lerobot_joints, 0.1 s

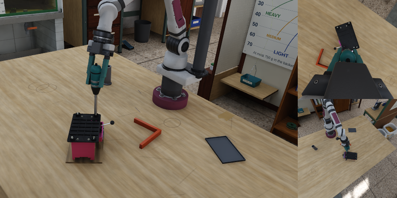R joints 1 17 101 0 52 -51, 454 30 238, 31 16 -94, 46 -89 0, 37. Camera 973 785 699, -63 -60 -49, -72 68 9
{"j1.pos": 1.3, "j2.pos": 16.7, "j3.pos": 100.8, "j4.pos": -0.2, "j5.pos": 52.1, "j6.pos": -50.6, "grip.pos": 46}

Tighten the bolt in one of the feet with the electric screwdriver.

{"j1.pos": 1.1, "j2.pos": 16.8, "j3.pos": 101.2, "j4.pos": -0.3, "j5.pos": 51.6, "j6.pos": -50.2, "grip.pos": 34}
